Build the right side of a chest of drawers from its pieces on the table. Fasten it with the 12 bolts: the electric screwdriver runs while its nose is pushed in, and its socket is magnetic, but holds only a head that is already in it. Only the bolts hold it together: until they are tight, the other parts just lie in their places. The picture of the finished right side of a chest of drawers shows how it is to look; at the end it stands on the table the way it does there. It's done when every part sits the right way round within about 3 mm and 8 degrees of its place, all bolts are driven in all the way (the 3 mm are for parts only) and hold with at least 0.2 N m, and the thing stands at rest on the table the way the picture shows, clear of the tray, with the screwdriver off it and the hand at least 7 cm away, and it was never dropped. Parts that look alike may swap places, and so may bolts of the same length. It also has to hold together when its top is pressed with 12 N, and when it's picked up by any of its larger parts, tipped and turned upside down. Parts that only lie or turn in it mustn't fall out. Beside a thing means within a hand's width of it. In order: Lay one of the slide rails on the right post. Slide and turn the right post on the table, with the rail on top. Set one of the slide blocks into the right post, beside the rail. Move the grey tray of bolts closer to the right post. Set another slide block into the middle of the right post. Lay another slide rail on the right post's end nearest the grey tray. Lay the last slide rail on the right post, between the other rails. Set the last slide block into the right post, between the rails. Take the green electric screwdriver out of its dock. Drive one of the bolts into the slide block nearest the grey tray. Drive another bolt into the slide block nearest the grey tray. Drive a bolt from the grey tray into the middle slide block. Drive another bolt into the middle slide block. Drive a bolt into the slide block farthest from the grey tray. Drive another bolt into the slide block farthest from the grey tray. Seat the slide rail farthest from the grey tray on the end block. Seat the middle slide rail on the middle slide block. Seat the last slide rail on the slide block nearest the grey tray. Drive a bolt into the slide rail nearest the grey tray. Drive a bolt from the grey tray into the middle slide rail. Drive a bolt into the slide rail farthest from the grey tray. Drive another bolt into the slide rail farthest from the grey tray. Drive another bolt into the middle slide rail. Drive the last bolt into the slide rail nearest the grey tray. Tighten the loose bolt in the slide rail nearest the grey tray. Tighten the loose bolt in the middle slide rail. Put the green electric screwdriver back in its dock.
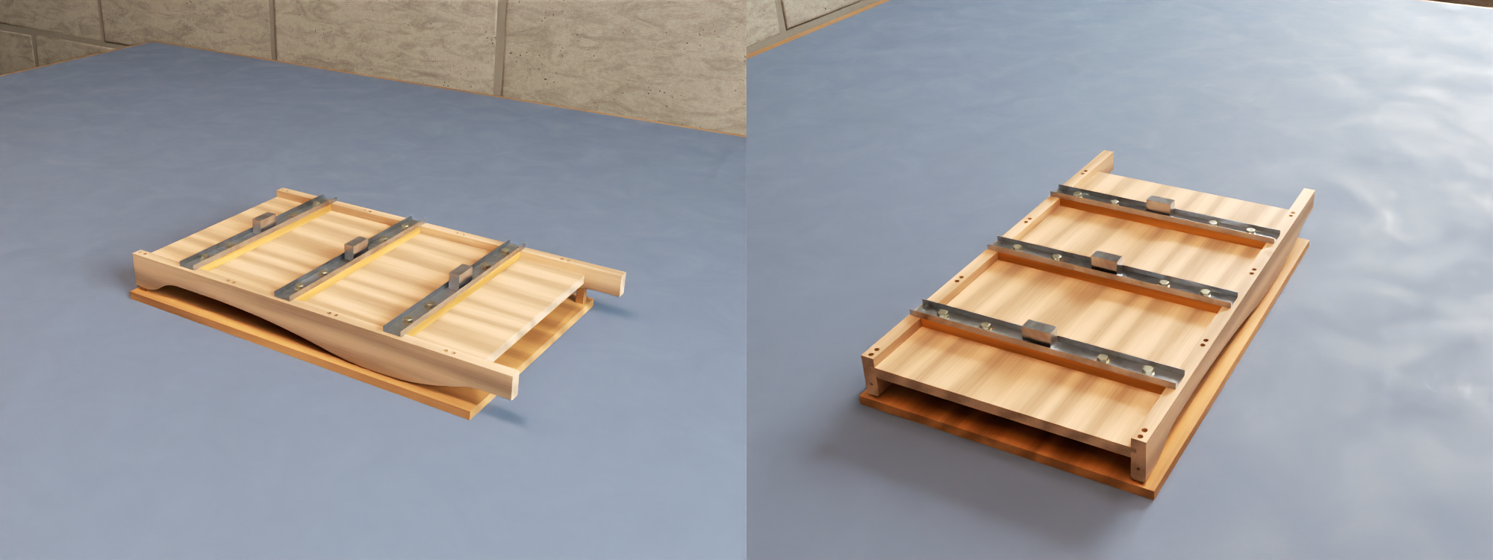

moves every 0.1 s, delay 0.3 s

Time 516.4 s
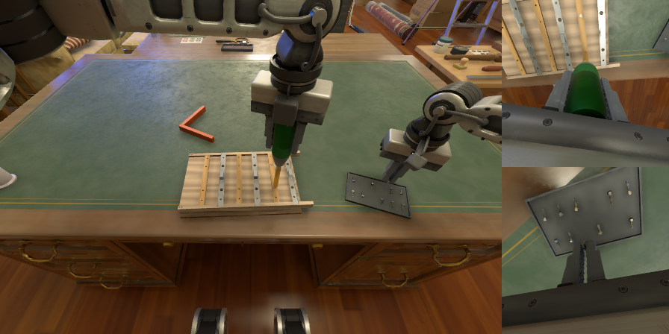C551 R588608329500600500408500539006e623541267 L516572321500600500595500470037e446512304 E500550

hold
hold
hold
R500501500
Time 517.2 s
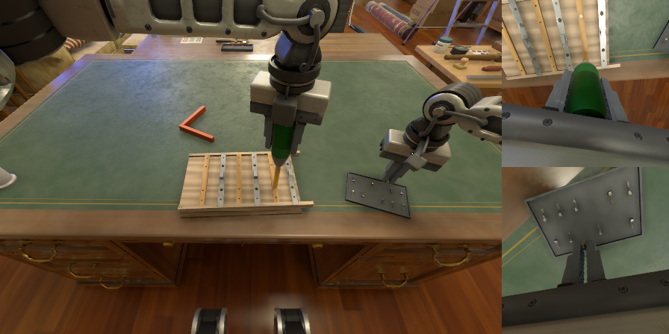C551 R588608329500600500408500539006e623542267 L516572321500600500595500470037e446512304 E500550

R500510501e499500503
R499509501
R499507501
R499505500
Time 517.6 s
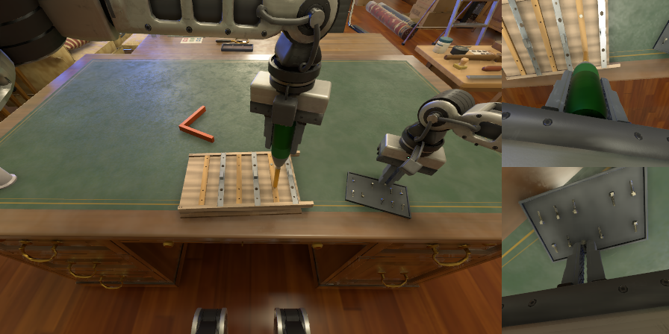C551 R588612329501600500408500539006e623543268 L516572321500600500595500470037e446512304 E500550

R500503500 L500499500
hold
hold
R500500499500500500515
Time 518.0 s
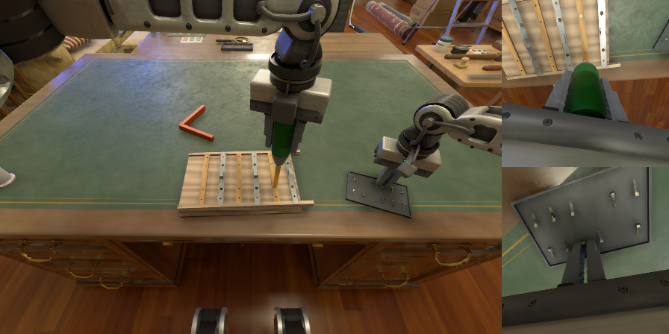C551 R587614329500600500408500539006e623542269 L516572321500600500595500470037e446511304 E500550

R500500499500500500505
hold
R500500500
hold
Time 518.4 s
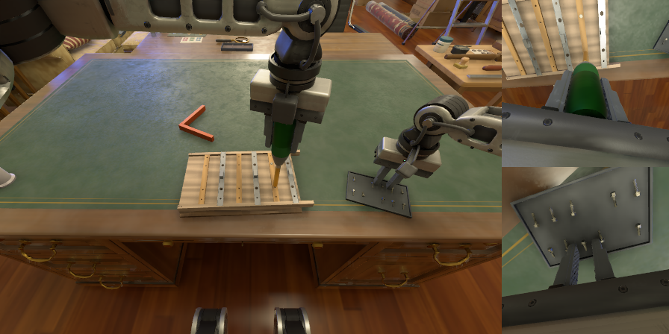C551 R587614329500600500408500539021e623542269 L516572321500600499595500470037e446512304 E500550

hold
hold
hold
R500499500
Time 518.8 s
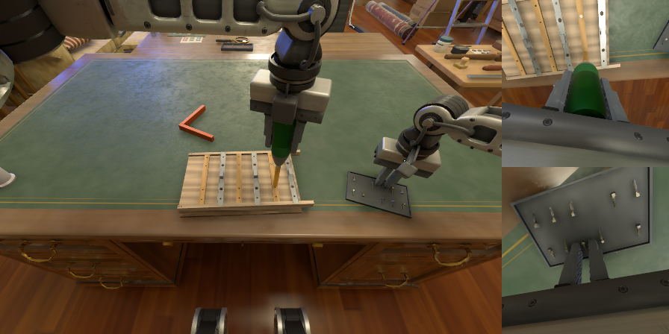C551 R587614329500600500408500539011e623542269 L516572321500600500595500470037e446512304 E500550

R500496500
R500492500
R501488499
R501486499
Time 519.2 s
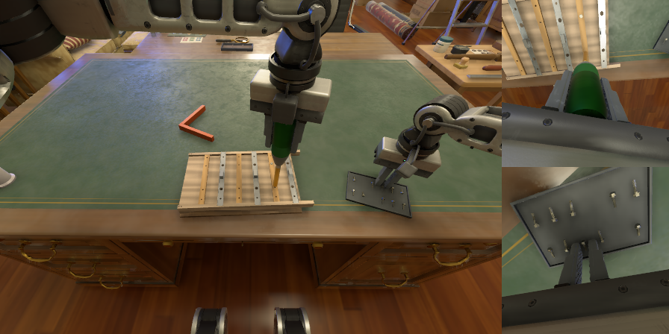C551 R587613329500600500408500539011e623542269 L516572321500600499595500470037e446512304 E500550

R501488500
R500492500
hold
hold
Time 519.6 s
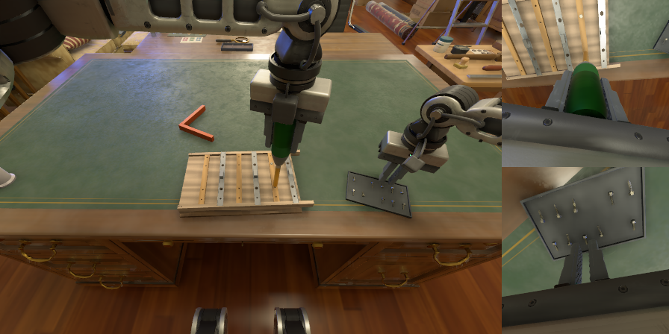C551 R587609329500600501408500539011e623541268 L516572321500600500595500470037e446512304 E500550

hold
hold
hold
hold
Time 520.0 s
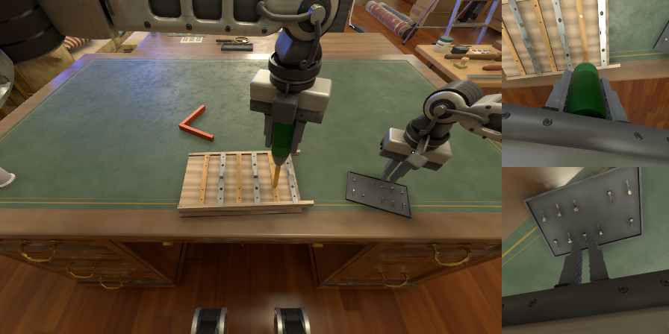C551 R587607329500600500408500539011e623540268 L516572321500600500595500470037e446512304 E500550

hold
hold
hold
hold
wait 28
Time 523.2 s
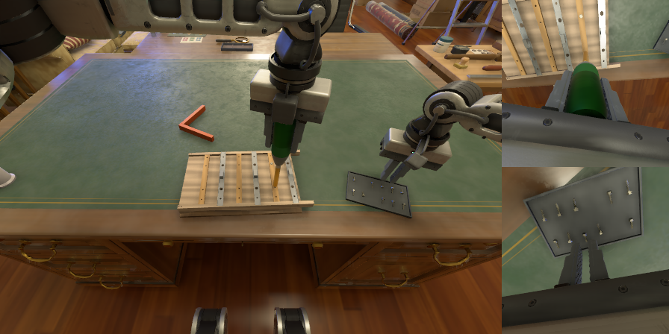C551 R587607329500600500408500539011e623540268 L516572321500600500595500470037e446512304 E500550

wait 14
R500500500500500500503
R497500499
R493501497500499500496
R486502494500497500500
R480503492499496500500
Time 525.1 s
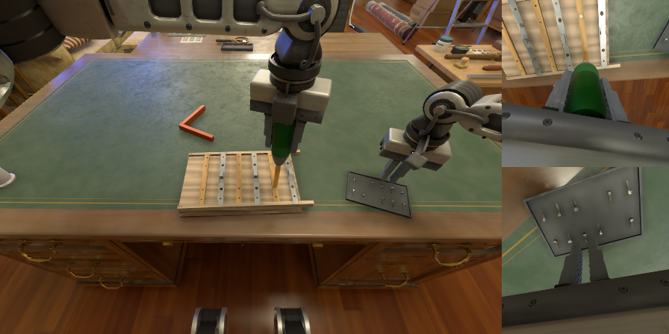C551 R587607329500600500408500539012e623540268 L516572321500600500595500470037e446512304 E500550

R476503491499496500500
R475503490500495500500
R479502492500496500500
R485501495500498501500
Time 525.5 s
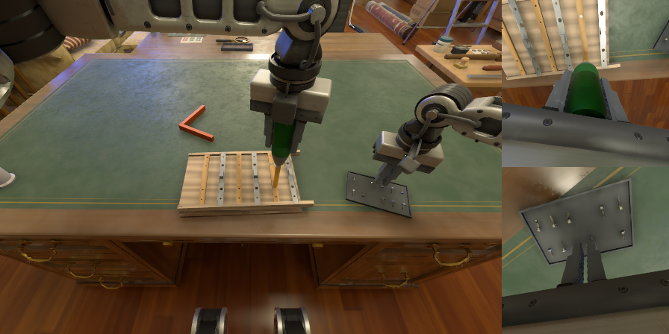C551 R582608327500600500407500536007e623541269 L516572321500600500595500470037e446512304 E500550

R492500498500499501500
hold
hold
hold
